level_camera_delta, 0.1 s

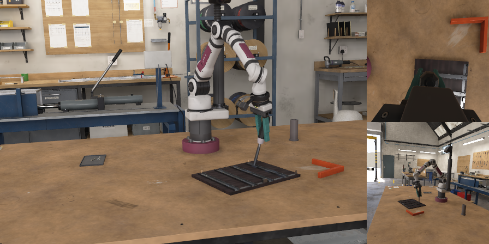R 290 324 1422, 13 97 22, 48 13 -87, 27. Camera 447, -1 18 98, 100 3 0

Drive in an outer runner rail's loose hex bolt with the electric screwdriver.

R495499501500500495473
